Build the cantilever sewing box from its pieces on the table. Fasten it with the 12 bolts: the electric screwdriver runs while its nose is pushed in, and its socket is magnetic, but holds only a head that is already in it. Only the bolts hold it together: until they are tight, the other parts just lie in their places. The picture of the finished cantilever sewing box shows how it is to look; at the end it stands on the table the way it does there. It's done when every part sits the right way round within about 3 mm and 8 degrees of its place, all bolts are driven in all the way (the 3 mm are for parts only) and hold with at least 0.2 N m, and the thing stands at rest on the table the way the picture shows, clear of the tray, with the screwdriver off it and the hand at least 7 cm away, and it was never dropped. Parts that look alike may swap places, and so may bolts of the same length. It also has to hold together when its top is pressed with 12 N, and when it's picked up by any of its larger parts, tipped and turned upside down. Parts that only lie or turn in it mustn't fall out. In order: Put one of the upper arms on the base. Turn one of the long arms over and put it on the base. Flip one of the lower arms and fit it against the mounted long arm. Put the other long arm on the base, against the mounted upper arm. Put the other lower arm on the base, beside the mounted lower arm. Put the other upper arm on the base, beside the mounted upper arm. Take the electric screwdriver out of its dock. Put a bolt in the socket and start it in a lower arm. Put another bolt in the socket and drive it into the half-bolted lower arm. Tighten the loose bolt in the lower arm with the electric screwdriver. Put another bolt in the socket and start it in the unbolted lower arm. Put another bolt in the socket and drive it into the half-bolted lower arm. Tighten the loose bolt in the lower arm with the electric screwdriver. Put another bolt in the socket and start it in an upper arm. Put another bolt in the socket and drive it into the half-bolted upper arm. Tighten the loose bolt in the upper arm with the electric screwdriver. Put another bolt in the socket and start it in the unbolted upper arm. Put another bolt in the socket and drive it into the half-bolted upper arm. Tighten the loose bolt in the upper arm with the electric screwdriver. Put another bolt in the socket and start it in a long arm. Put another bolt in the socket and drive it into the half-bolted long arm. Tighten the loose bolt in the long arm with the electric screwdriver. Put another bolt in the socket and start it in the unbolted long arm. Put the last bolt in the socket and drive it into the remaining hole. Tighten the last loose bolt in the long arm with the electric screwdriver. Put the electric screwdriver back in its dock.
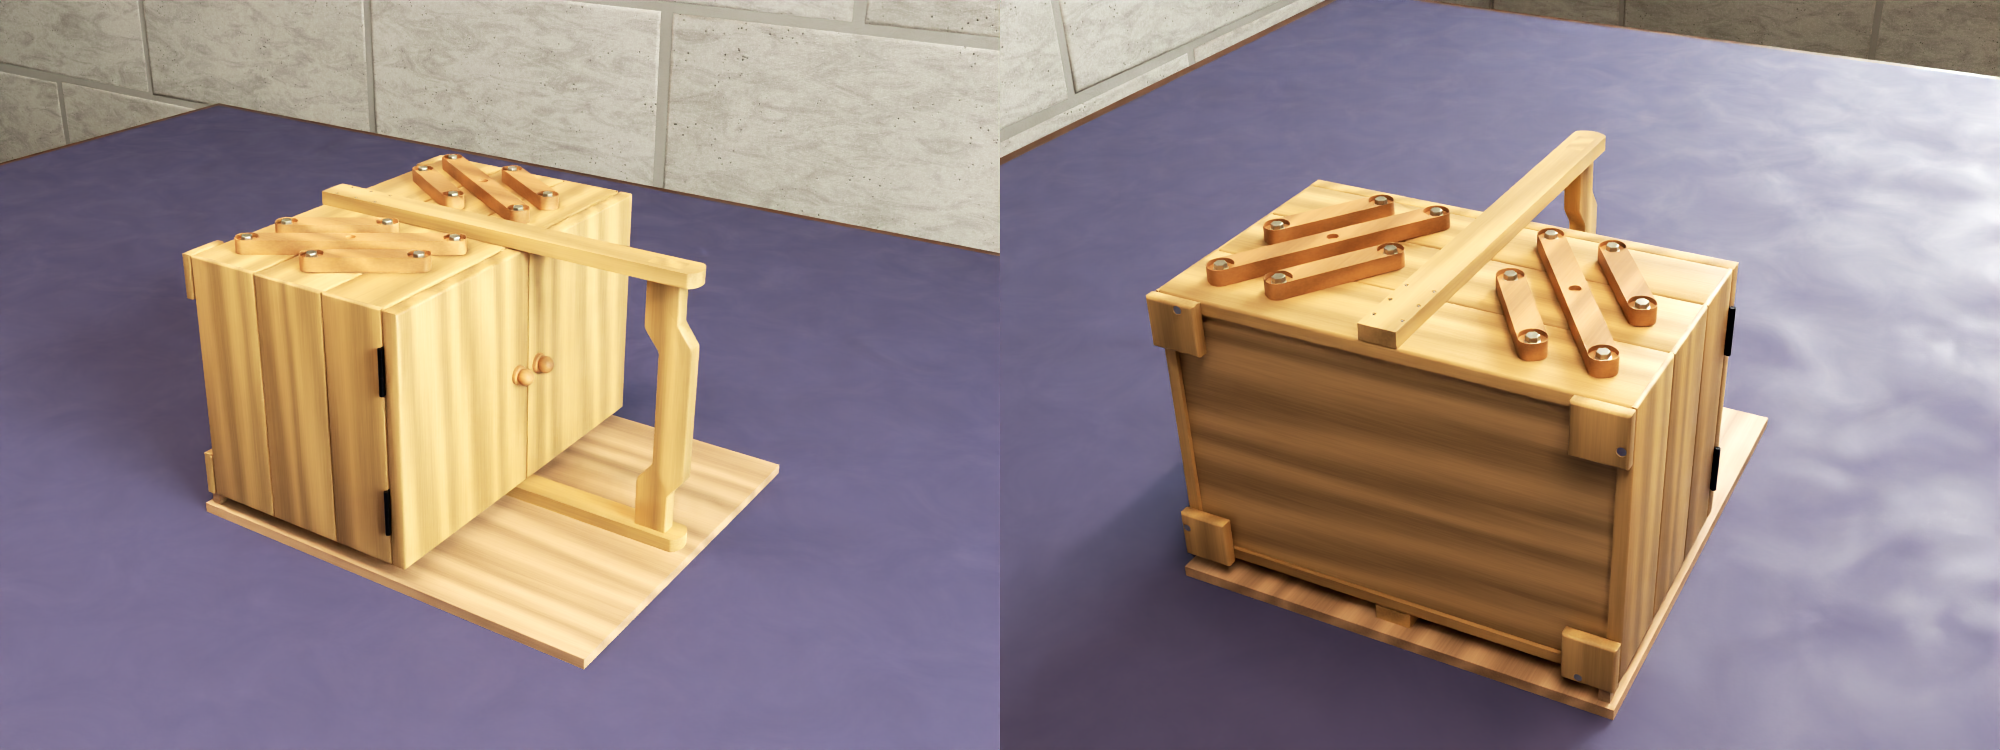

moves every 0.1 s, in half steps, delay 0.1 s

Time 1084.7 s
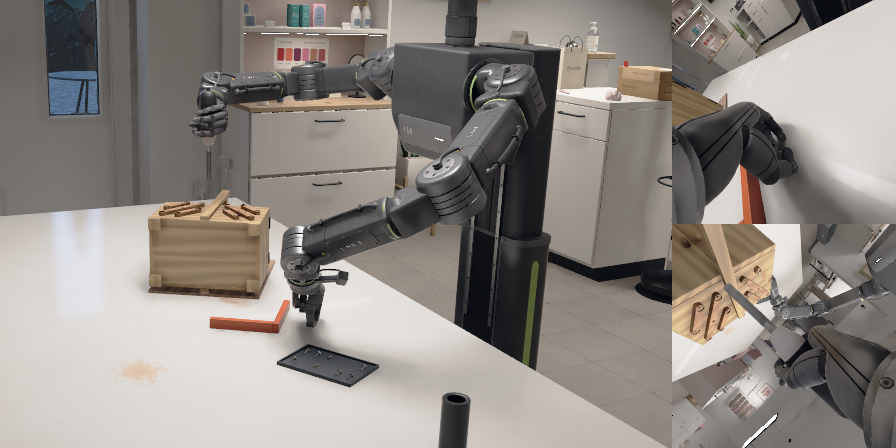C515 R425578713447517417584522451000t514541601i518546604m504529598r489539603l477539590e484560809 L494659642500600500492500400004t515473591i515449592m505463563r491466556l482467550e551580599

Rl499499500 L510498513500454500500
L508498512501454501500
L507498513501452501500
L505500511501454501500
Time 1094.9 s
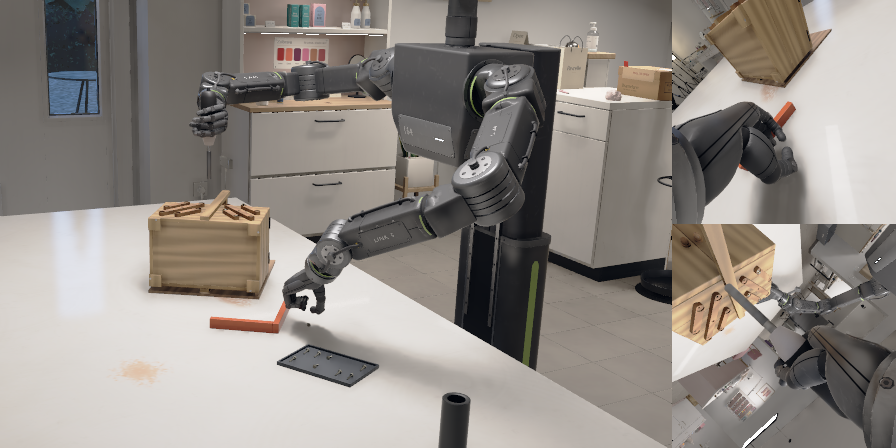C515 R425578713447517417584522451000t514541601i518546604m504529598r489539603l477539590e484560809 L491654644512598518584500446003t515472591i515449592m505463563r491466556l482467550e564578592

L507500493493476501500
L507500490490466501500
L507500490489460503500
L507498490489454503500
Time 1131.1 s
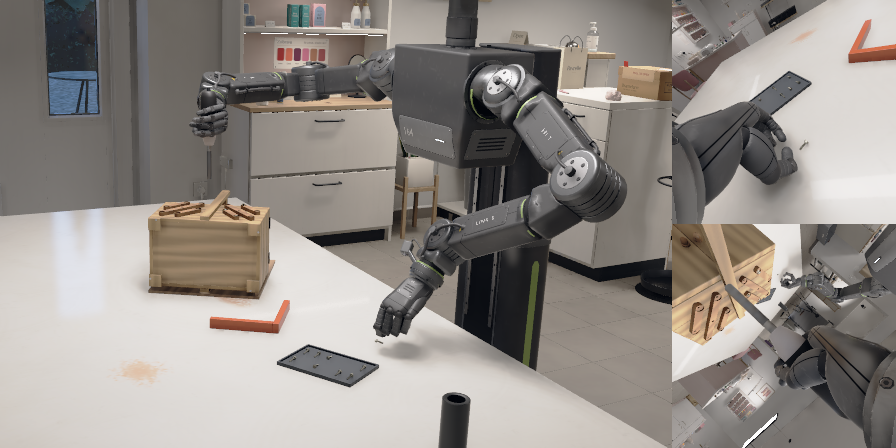C515 R425578713447517417584522451000t514541601i518546604m504529599r489539603l477539591e484561809 L528654620483598515565500576003t515472590i515449592m505464563r492466556l482467550e602575589

L494506505500504500500
L493506507
L494506508
L494506508500504500500
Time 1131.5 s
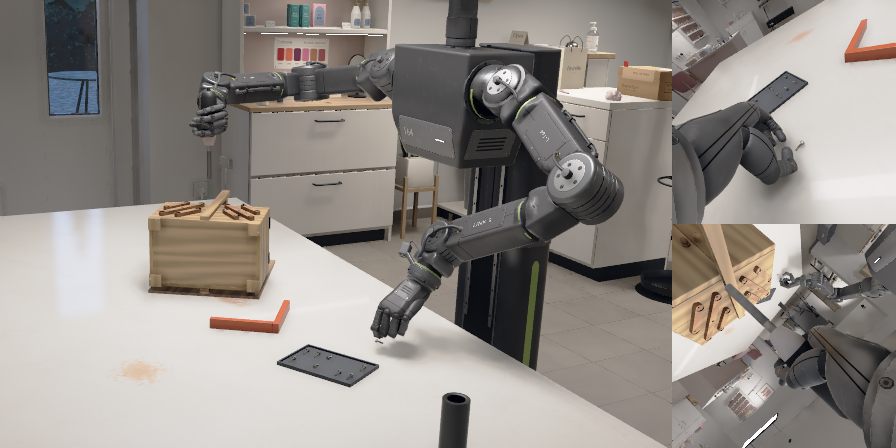C515 R425578713447517417584522451000t514541601i518546604m504529599r489539603l477539591e484561809 L526655621484598515566500575003t515472590i515449592m505464563r492466556l482467550e601576590

L494508508
L494508508
L496506507500502503500
L498506504499502501500
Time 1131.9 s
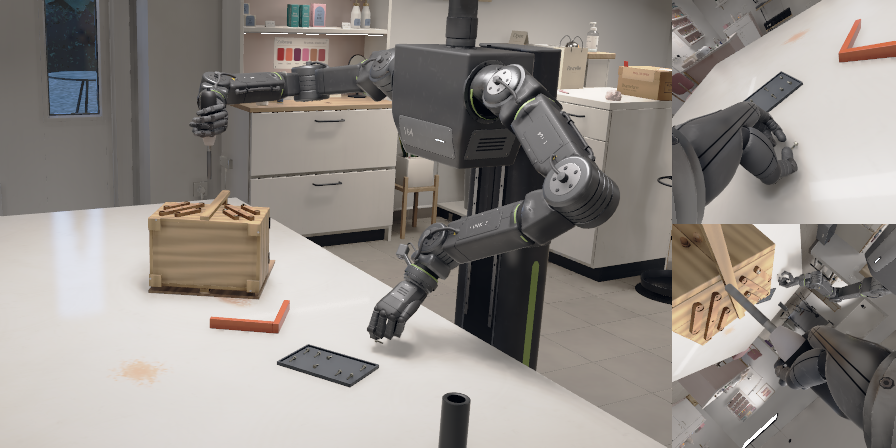C515 R425578713447517417584522451000t514541601i518546604m504529599r489539603l477539591e484560809 L525657622484598515568500574003t515472590i515449592m505464563r492466556l482467550e600578590

L500506503
L501508501500502500500
L501510501
L503498500500500500500
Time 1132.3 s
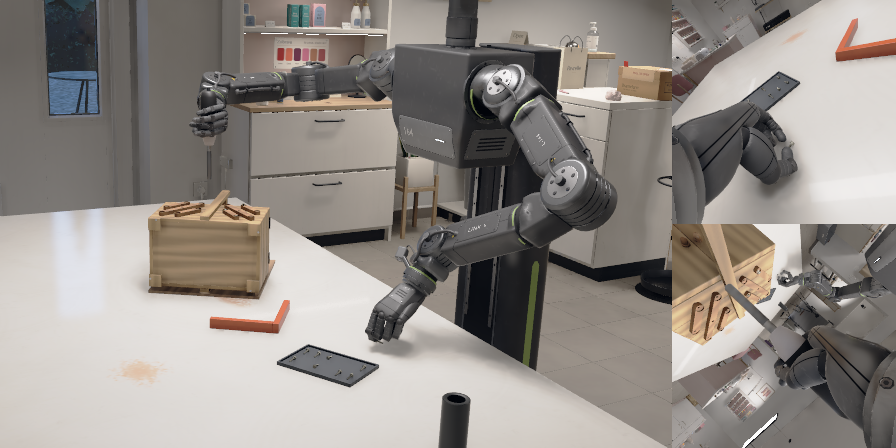C515 R425578713447517417584522451000t514541601i518546604m504529599r489539603l477539591e484560809 L525658622484598515568500573003t515472590i515449592m505464563r492466556l482467550e599579590

hold
L501492499
Rl501498499
hold
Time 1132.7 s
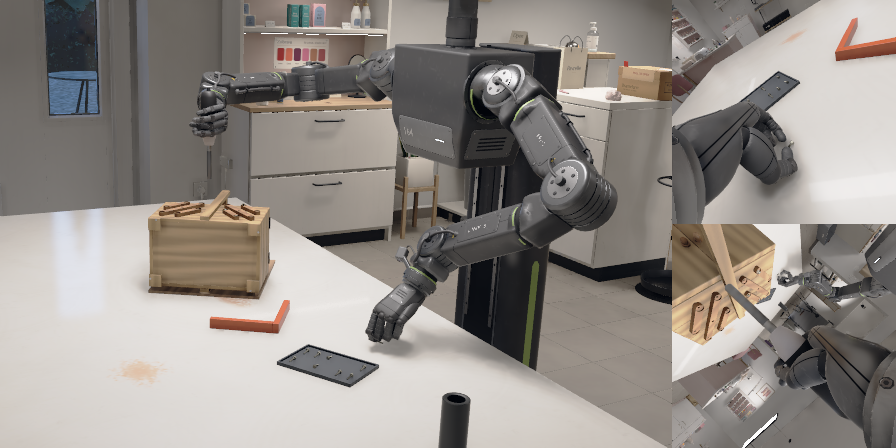C515 R425578713447517417584522451000t514541601i518546604m504529599r489539603l477539591e484560809 L525658622484598515568500573003t515472590i515449592m505464563r492466556l482467550e599578590

hold
Rl500498499
L501502501
L501504501
L501506501
Rl499499500 L503508500
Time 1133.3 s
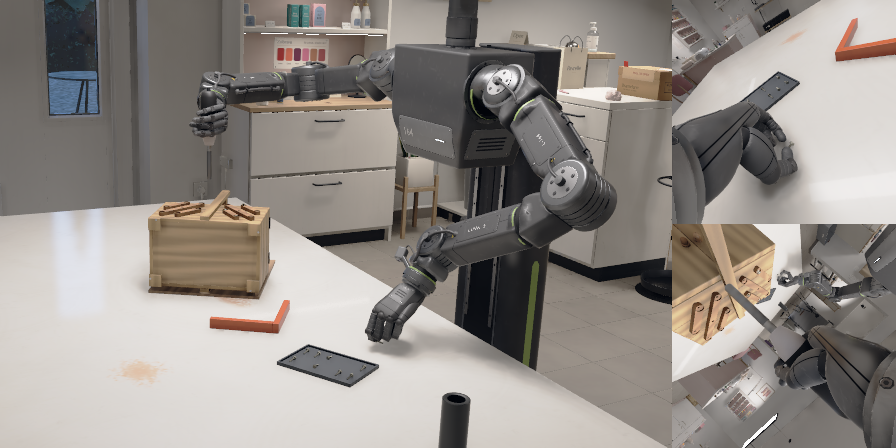C515 R425578713447517417584522451000t514541601i518546604m504529599r489539603l478538590e484560809 L525658622484598515568500573003t515472590i515449592m505464563r492466556l482467550e599579590

L503508500
hold
L503500500
hold
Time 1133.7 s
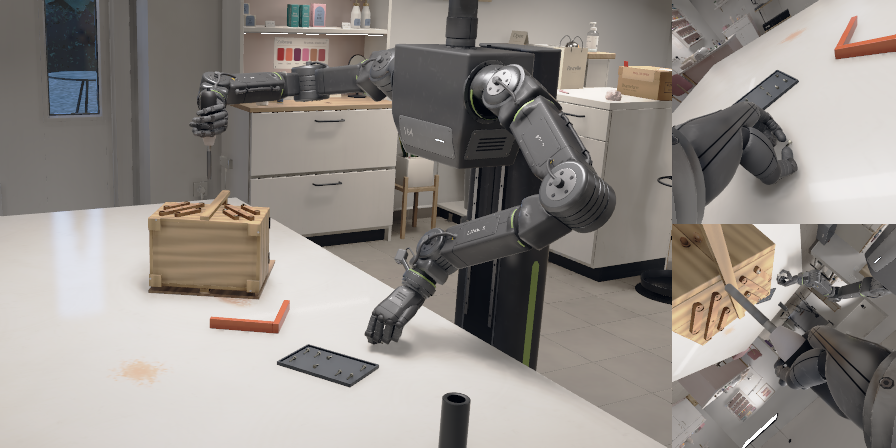C515 R425578713447517417584522451000t514541601i518546604m504529599r489539603l477539591e484560809 L525659623484598515568500573003t515472590i515449592m505464563r492466556l482467550e599579591

hold
L501498499
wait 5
L503502500
hold
L503504500
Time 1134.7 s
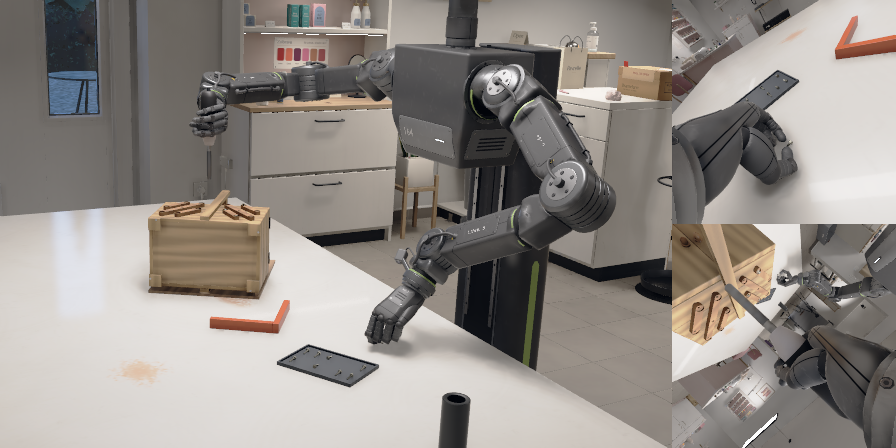C515 R425578713447517417584522451000t514541601i518546604m504529599r489539603l477539591e484560809 L525659622484598515568500573003t515472590i515449592m505464563r492466556l482467550e599579591

hold
L501504501
hold
L503504500
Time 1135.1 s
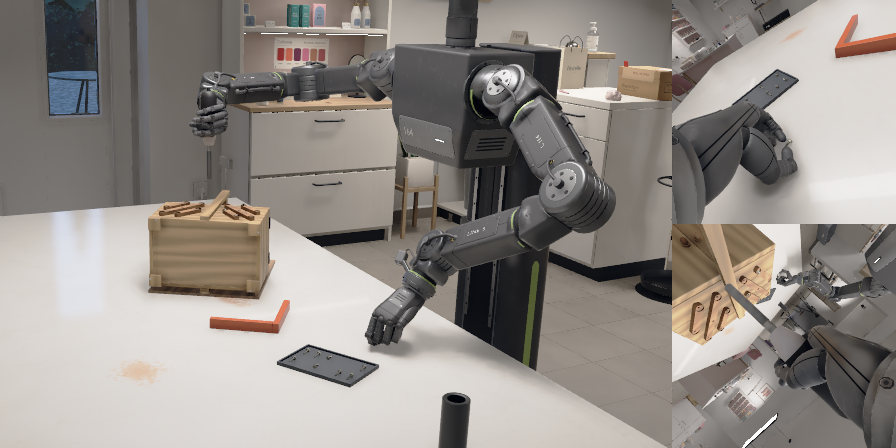C515 R425578713447517417584522451000t514541601i518546604m504529599r489539603l477539591e484560809 L525660622484598515568500573003t515472590i515449592m505464563r492466556l482467550e599580591

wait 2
L503504500
hold
Rl499498500 L503500500
hold
Lt500500501
Rl499498499
hold
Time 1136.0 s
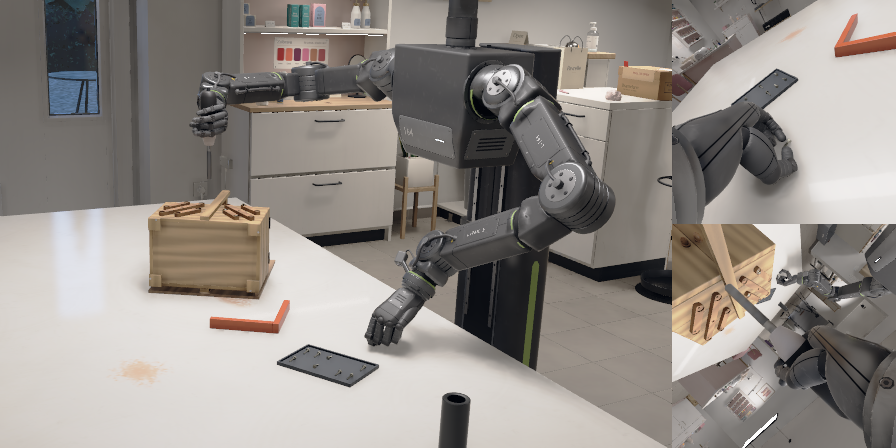C515 R425578713447517417584522451000t514541601i518546604m504529599r489539603l477539591e484561809 L525660622484598515568500573003t515472590i515449592m505464563r492466556l482467550e599580591

Rl500498499
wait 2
L501504499t499501501
Lt500499500i500501499
Lt500497498i501504498m500500499r500500499l500500499
Lt500494497i501506497m500500497r500500497l500500498
Lt500495498
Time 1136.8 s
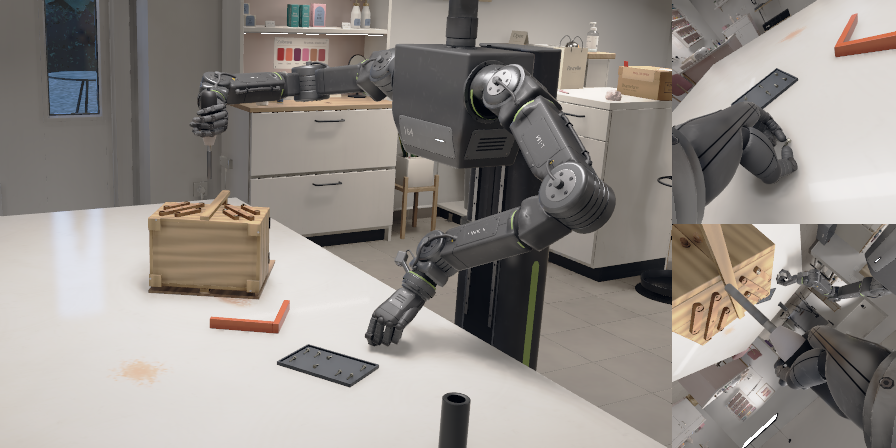C515 R425578713447517417584522451000t514541601i518546604m504529599r489539603l477539591e484561809 L525660622484598515568500573000t515470589i516451590m506464562r492466555l482467549e599580591

Lm500500497l501500498
L501500501t499502503i499497503m500500502r500500502l500500502
Lt500502502i500499502
Lt500500501i500501500m500500501r500499500l500499500
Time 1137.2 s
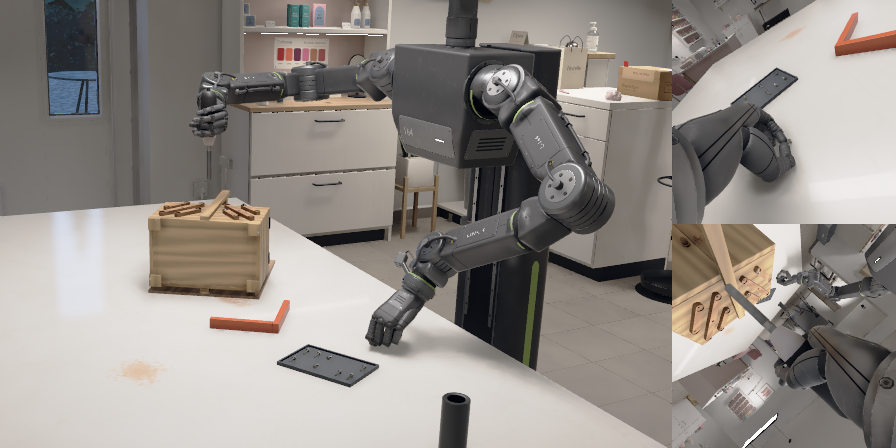C515 R425578713447517417584522451000t514541601i518546604m504529599r489539603l477539591e484560809 L525660622484598515568500573000t515467589i516454590m506464560r492466554l483468549e599580591

Lt501498499i501504499m500500497r500500497l500500498
Lt500499500i500502500m500500497
Lt500498500i500502500m500500497r500500498l500500498
Lm500500498r500499498
